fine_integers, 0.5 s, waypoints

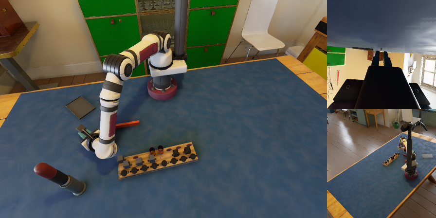R 225 -411 23, -67 -61 -42, 67 -74 0, 11. Camera 654 -95 614, -63 9 -77, 18 98 -3
22480,-41102,2281,22079,8437,-14081,1109

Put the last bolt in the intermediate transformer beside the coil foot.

20979,-42427,1307,22395,8003,-14279,1109
